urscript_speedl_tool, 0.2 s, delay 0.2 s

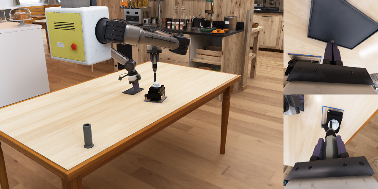R 73 461 1934, 1 100 2, 100 -1 -4, 30. L -57 695 2054, 22 98 0, 31 -6 95, 2. Base. Camera 733, -1 34 94, 100 3 0

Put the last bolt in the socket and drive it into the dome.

speedl(in_tool([-0.002, 0.002, -0.070, 0.00, 0.00, 0.00]), a=5) # right
rq_move(255) # right
speedl(in_tool([-0.006, -0.014, -0.027, -0.59, -0.18, 1.26]), a=5) # left
rq_move(254) # left
set_base([0.000, 0.000, 0.00])
